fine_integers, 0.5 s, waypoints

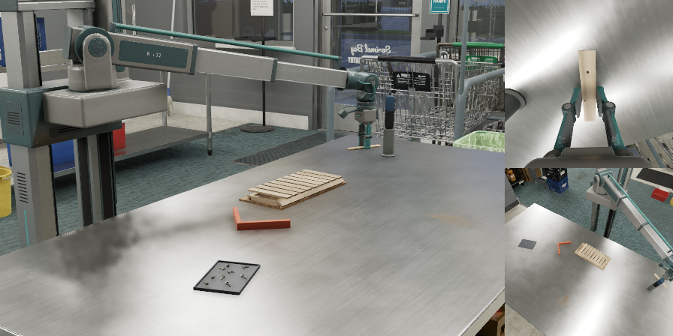R 511 865 16, 0 0 -100, -86 51 0, 23. Base. Camera 1687 -1411 578, -58 78 -25, 81 59 -1
51112,86463,1558,-15571,27285,18,2329,0,0,0

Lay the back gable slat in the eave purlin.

51896,80279,4622,-14311,27879,249,1949,0,0,0
